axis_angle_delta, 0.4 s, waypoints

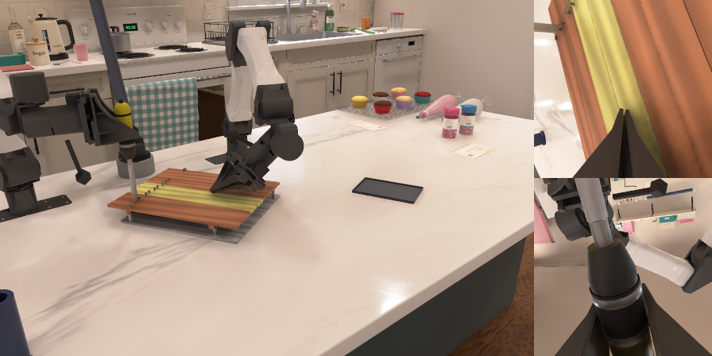R 283 -98 954, 35 94 2, -94 35 0, 32. L 353 45 814, -20 -76 -62, 16 60 -78, 2. Camera 1176 -420 1209, -75 55 -37, 60 80 -3

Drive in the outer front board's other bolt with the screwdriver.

right position: 0.0 0.0 0.0; rotation: 0.13 -0.76 0.64 0.8; gripper: 2.2
left position: 0.0 0.0 0.0; rotation: -0.20 -0.63 -0.75 0.4
